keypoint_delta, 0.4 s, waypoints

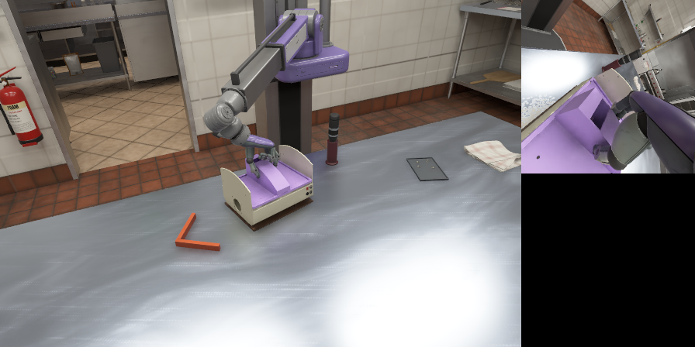R -21 591 949, 19 94 -28, 82 0 57, 38, tips 15 17 122, 24 70 123, 6 72 122, -8 28 64, -16 31 57. Base. Camera 711, -3 53 84, 100 6 0

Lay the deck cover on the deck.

R500505500513501509488501492t501524494i499491498m500484494r500500499l500500500 B500500500
